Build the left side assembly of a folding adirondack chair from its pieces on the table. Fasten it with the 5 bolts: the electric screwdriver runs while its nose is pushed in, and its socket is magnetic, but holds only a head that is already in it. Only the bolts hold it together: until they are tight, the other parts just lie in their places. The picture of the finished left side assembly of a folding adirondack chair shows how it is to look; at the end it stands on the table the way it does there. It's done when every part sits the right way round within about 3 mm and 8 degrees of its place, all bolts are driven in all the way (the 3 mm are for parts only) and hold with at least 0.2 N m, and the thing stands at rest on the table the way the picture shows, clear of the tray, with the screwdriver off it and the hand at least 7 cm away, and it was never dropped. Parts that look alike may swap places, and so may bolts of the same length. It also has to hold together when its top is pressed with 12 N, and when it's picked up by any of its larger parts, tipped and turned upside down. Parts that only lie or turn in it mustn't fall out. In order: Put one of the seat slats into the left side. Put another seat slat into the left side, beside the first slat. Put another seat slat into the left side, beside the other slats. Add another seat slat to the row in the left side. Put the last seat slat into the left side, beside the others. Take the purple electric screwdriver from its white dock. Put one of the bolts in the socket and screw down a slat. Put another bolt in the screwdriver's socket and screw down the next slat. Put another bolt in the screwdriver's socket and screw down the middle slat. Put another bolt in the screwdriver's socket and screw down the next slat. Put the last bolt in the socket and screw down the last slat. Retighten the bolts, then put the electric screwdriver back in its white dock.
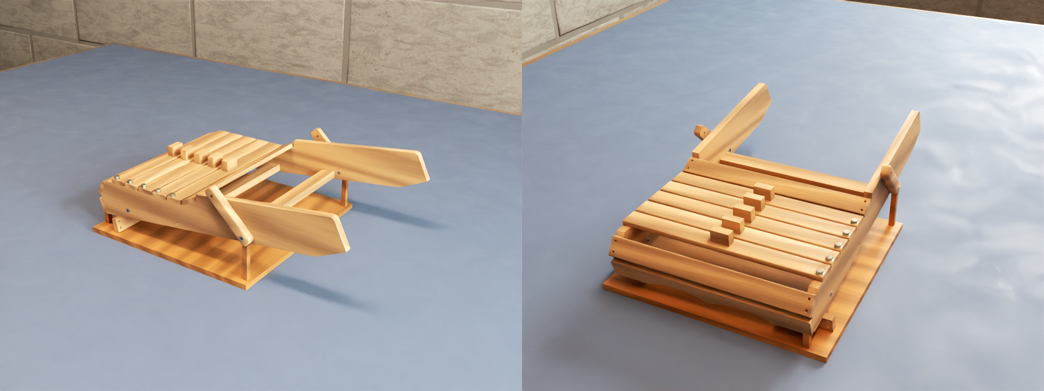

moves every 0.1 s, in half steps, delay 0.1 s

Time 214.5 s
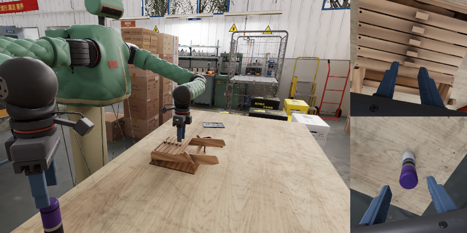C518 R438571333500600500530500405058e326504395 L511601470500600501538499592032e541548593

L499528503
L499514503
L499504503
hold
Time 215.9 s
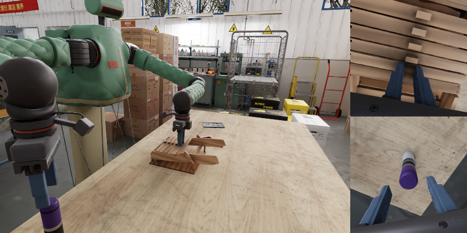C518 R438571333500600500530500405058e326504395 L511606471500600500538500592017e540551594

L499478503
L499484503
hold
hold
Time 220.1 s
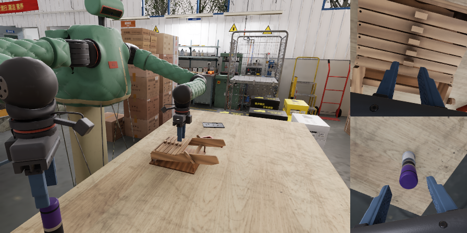C518 R438571333500600500530500405058e326505395 L511599471501600500538500592032e542548594

hold
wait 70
R499502503500500500492
R497520503
R495540502
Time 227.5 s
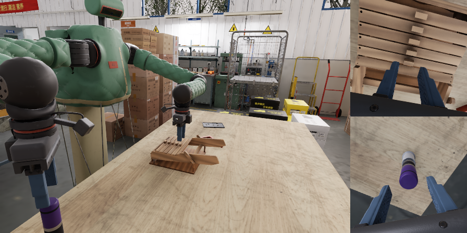C518 R438572333500600500530500405058e327505395 L511599471501600500538500592032e542548594

R496562502
R496572502
R499572503499502498500
R499562503
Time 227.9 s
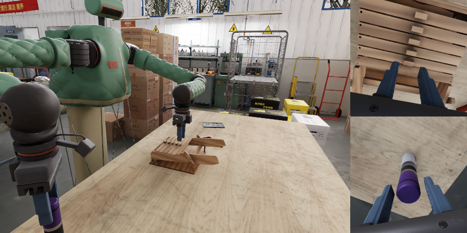C518 R437585333499600500530501405050e328506394 L511599471501600500538500592032e542548594

R499544503
R498526501
hold
R497500503
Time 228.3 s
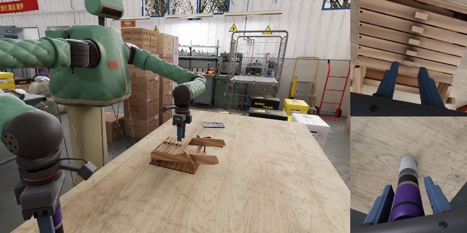C518 R437594333500600500529500404050e329506394 L511599471501600500538500592032e542548594

R500494504500500500460
R499496503500500500460
R499496503500500500460
R499496503500500500460
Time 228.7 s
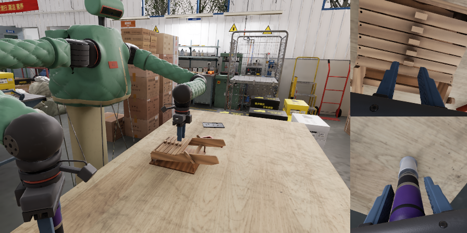C518 R437595333500600500529500404036e329506394 L511599471501600500538500592032e542548594

R499494503500500500490
R499494503500500500490
R499494503498500501490
hold
hold
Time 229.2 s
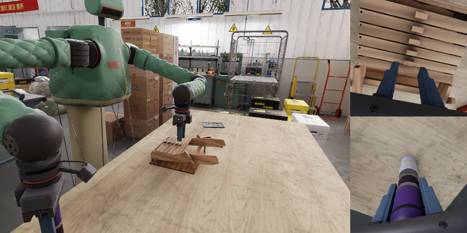C518 R437595333499600500529500404034e330506394 L511599471501600500538500592032e542548594

hold
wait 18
R498488501 L500490504
R498468501 L501472506
R499444503 L505456517500502500540
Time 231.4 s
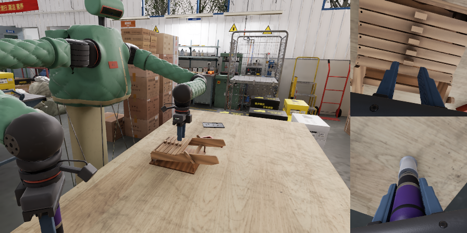C518 R437594333500600500529500404034e329506394 L511598471501600500538500592032e542548594

R500416504 L517450543500504500540
R498402505 L529458570500506500540
R502396504 L534472588500510500540e523486571
R507406512 L537488593500512500540
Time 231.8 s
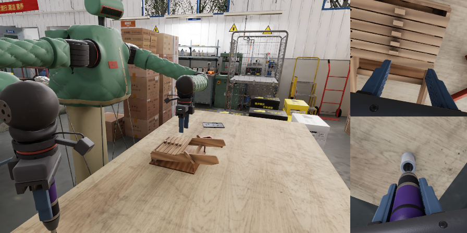C518 R437575333500600500529500404034e326505395 L516589483501600500542500591075e547543606

R517428534502500499500 L539498592501512502535
R527446556504500498500 L540500596501512502500
R534464577505500498500 L540498596500514500500e512490587
R539476588505500498500 L539498594502516499500
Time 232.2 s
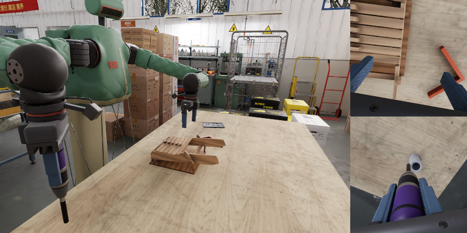C518 R442564343501600502529501404034e326504395 L524590502500600499551500586110e550542626

R540484591505500496500 L539498594502516499500
R542488591505500496500 L539498594500516500500
R542492591505500498500 L539496594500516500500
R542492591507500497500 L539496594501518502500e497482587
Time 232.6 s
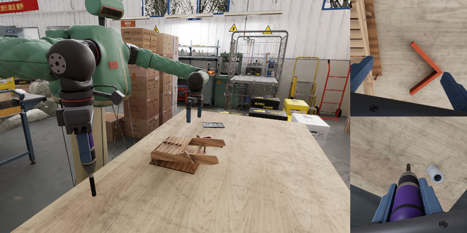C518 R450562359503600504529503404034e326504395 L532590519501600500559500581110e550540642

R541494589507500497500 L542498595500518500500
R541496589507500497500 L543496597500518500500
R542498591507500497500 L541496598502518499500
R542498591507500497500 L541496598502518499500
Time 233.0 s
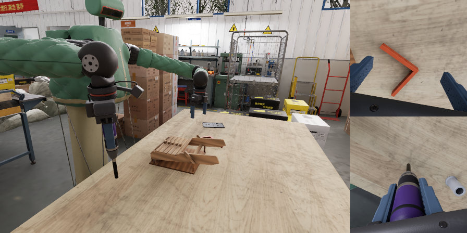C518 R460562380505599510529508405034e331505393 L541589541500600500570500571110e547536667

R541496589508500494500 L538498595500518500500e480480583
R541496589508500494500e543498488 L540498596500518500500
R541496589509500496500 L540496596500518500500
R541496589509500496500 L539496594500516500500
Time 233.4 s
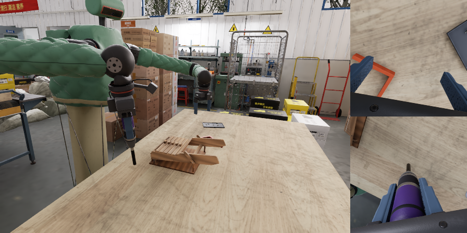C518 R468562396508599514530511405034e336505392 L549589558500600500578500562110e544532682

R541500589509500496500 L539498594500516500500
R543496588507500495500e553502487 L539496594502516499500
R544496590507500495500 L540498596502516499500
R542496591508500494500 L540500596500514500500
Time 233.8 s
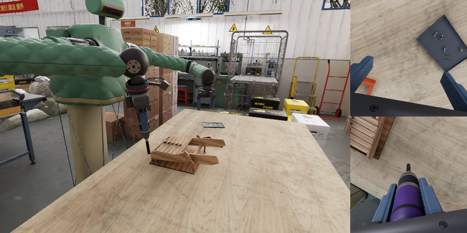C518 R477563414511597520530516406034e344505390 L557589577500600500585500552110e536528699

R541498587509500496500e561506489 L540502596500514500500
R541496587509500496500 L539502594500514500500
R542496586509500496500 L537510589500512500500
R541500589509500496500e568506492 L532522578500510500500
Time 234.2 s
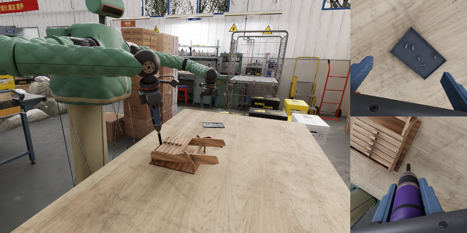C518 R487563433514596526530521407034e357506388 L566591598500600500590500543110e525523717

R542498591508500494500 L524536559500508500500
R541498589507500495500 L514542536
R541500589507500497500e579508496 L504540518500504500500
R541496589507500497500 L501524506
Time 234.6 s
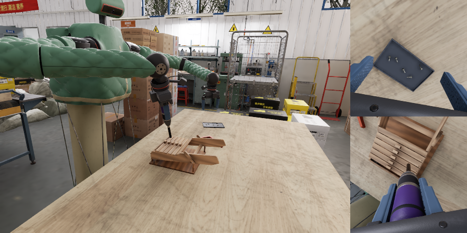C518 R496564452516594531531525408034e370507386 L570599607500600500592500539110e521524722

R541496589507500495500 L498512501
R542496591508500494500e585508504 L498498501
R541500587507500497500
R541500589507500497500
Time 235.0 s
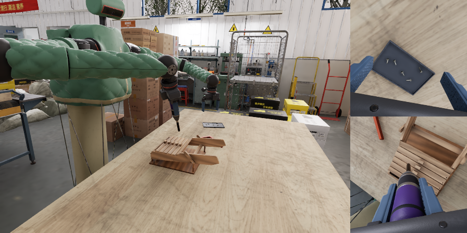C518 R504565468518592536532529410034e381508387 L570600607500600500592500538110e521525722

R542500591507500495500
R541502589505500496500e592510514 L498498501
R539504588505500498500 Le509500490
R536504580505500498500
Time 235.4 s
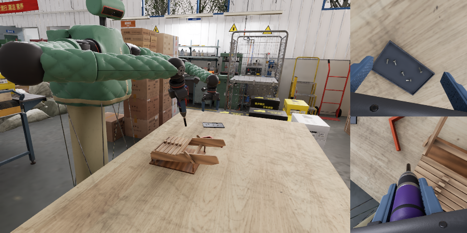C518 R513566486520590539532531411034e399510389 L570601607500600500592500538110e521526722

R531506570
R523512551
R515514535501500497500
R507512516
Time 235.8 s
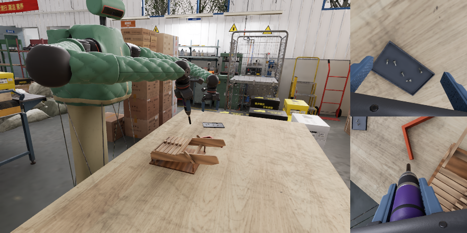C518 R520568500521589541533533411034e413511392 L570601607500600500592500538110e521525722

R500506504502500499500
hold
hold
hold
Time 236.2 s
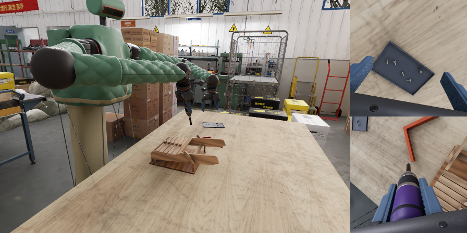C518 R520570501521588541533533412034e415513393 L570600607500600500592500538110e521525722

hold
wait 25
L497498497502500499460
L493506490502500499460
L489518481500500500460
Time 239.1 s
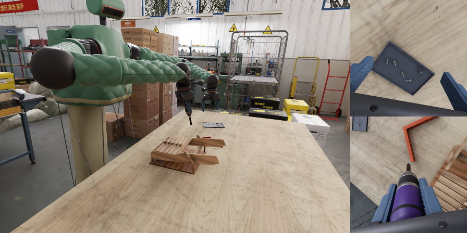C518 R520570501521588541533533412034e415513393 L570601607500600500592500538091e521525721

L483534466500502500460
L480546454500502500460
L476552451500502500460
L478552455499502498479
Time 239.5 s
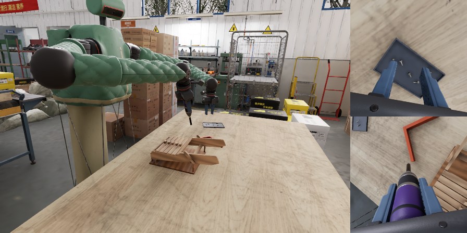C518 R520570501521589541533533412034e415513393 L567607601500600500593500538030e524529717

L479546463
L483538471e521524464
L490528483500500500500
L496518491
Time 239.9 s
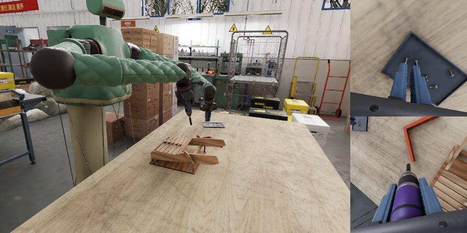C518 R520570501522588541533533412034e415514393 L564619592500600500593500537008e528535710

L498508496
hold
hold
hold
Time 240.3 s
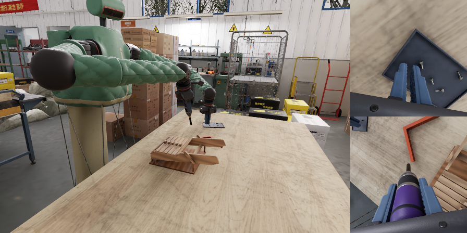C518 R520570501522588541533533412034e415514393 L563621592500600500593500537008e528536709

hold
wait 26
L498488501500494500500
L499476503500486500500
L509472505500472500500
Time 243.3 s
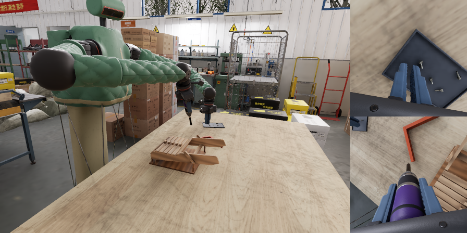C518 R520570501521588541533533412034e415514393 L564620592500600500592500539008e528536710

L521476508500460500500
L524494509500456500500
L521512508500460500500
L511520506500470500500
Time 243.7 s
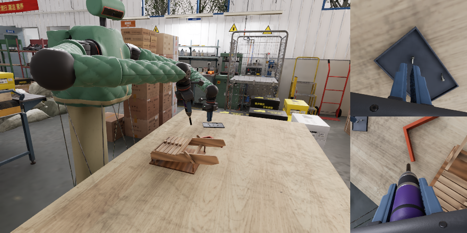C518 R520570501521588541533533412034e415514393 L568618594500600500576500565008e527536710

L503518503499482498500
L498510501499492498500
hold
hold
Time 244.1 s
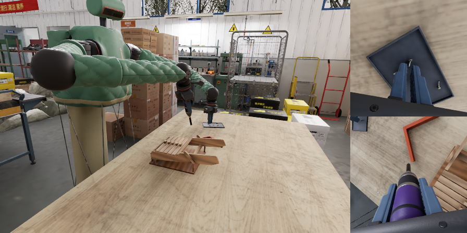C518 R520570501521588541533533412034e415514393 L569621594500600500570500571008e527537710

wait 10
L498498501
L498502501500496500500
L498508501500492500500
L498508501500492500500
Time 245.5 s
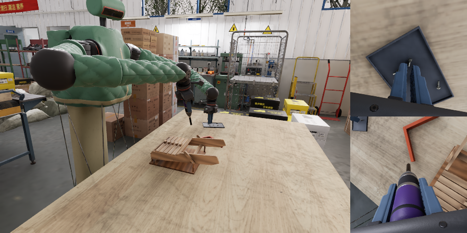C518 R520570501521588541533533412034e415514393 L569621594500600500570500572008e527538710

L498508501e507502486
L497506499
L497504499
hold
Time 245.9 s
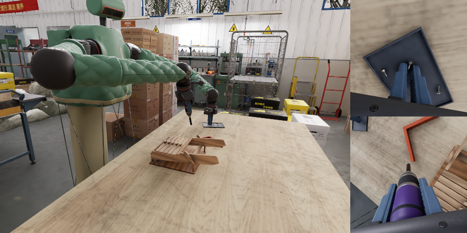C518 R520570501521588541533533412034e415513393 L569623594500600500567500574008e527538710

L498500501
L498502501
L498502501500500500492
hold
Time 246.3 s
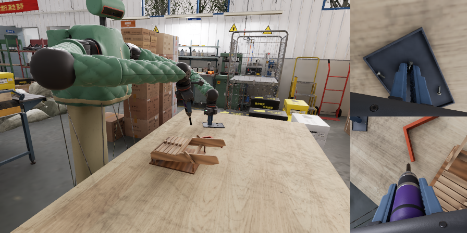C518 R520570501521588541533533412034e415513393 L569624594500600500567500574008e527538710

hold
hold
hold
L498492501
L498478501
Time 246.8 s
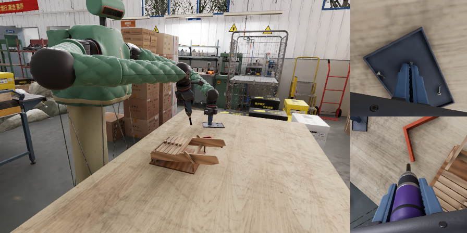C518 R520570501521588541533533412034e415513393 L569623594500600500567500574002e527538710

L498464501
L496458502
L496468502
hold
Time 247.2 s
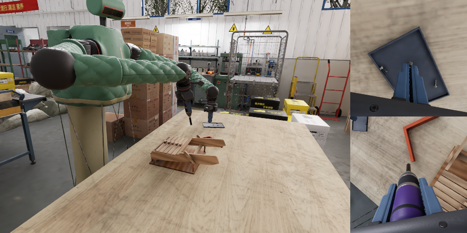C518 R520570501521588541533533412034e415513393 L569617594500600500567500574002e527536711

hold
L499498498
hold
hold
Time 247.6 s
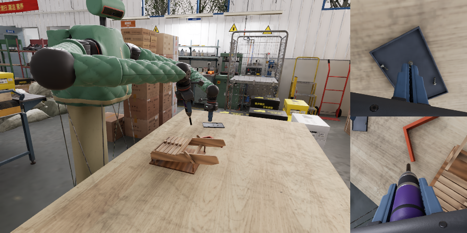C518 R520570501521588541533533412034e415513393 L569617594500600500567500574002e527535711

hold
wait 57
R496496500 L497494499
R493496499 L494482492500496500500
R491498500 L489470481496490502500
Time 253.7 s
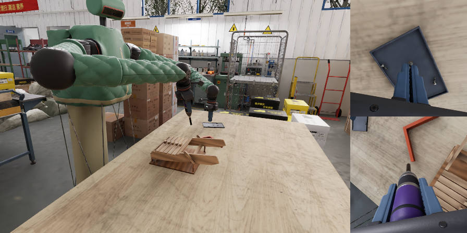C518 R520570501521588541533533412034e415513393 L569616594500600500567500574002e527535711

L477464458492480506500
L465468437487468510500
L459474422482456514500e519520463
L459480417479448518500
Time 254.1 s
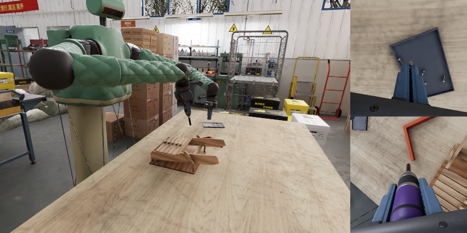C518 R519571501521588541533533412034e415513393 L565611586497600494556507582002e529536708

L458482414477442523500
L456484416479438527500
L457486418479438531500
L458490420480438533500e505536472
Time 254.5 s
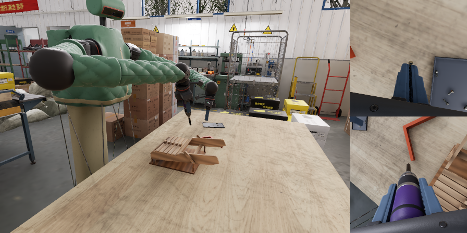C518 R519571501521588541533533412034e415513393 L556607567486596475512527596002e530543702

L455492419480436539500
L454492420484438542500
L453492423484444544500
L451492419487446545500
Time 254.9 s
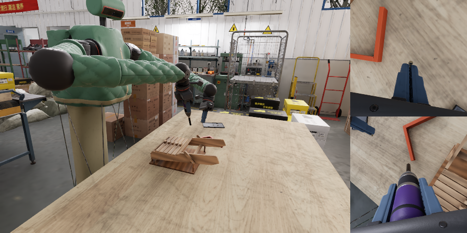C518 R519571501522588541533533412034e415513393 L548606552477588457467534588002e530549698

L450494417489448549500e499550459
L453494418491452548500
L453492418492458545500
L453492418493464543500
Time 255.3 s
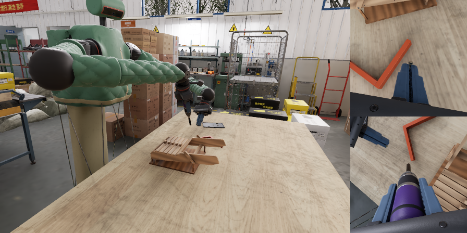C518 R519571501521588541533533412034e415513393 L539605535469575441428522566002e530558692

L460490428494474536500
L465494441496480526500e503532453
L474494457498488516500
L481494471499492512500
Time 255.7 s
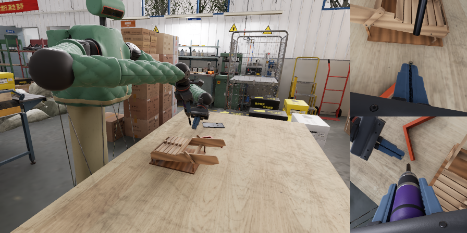C518 R519571501521588541533533412034e415513393 L531604520464564432413504549002e530567683

L490494487
L497496497
hold
hold
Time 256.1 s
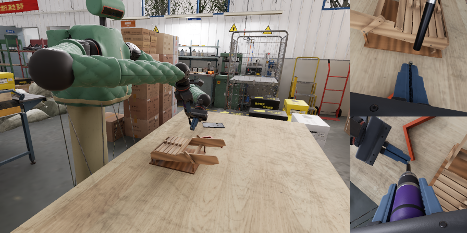C518 R519571501522588541533533412034e415513393 L528604516463561430411500546002e530568680

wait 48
R500500504
R506508508
R507512512
R507512510
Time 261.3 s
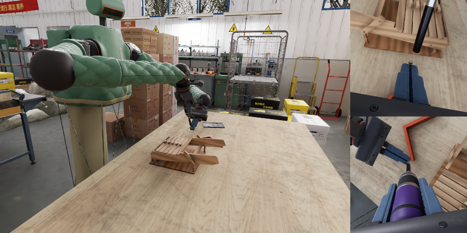C518 R520572501521588542533533412034e416514393 L528604516463561430411500546002e530568680

R503508507
hold
hold
hold
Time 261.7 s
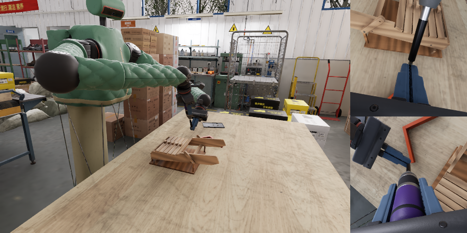C518 R521574503522588541533533412034e417515394 L528604516463561430411500546002e530568680

hold
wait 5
R497498503
hold
hold
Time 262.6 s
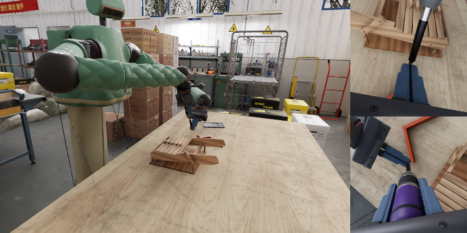C518 R521575503522588541533533412034e417515394 L528604516463561430411500546002e530568680

R498494501503506501500
R498494501508532514500
R498494501514556527500
R499494503516568532500
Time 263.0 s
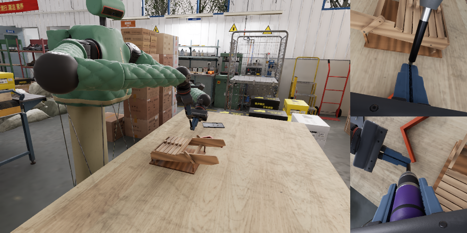C518 R521574503522588542518538409034e417516394 L528604516463561430411500546002e530568680

R499494503516570532500 L499496503
R499496503516570532500
R498494501517570534500
R498494501517570534500
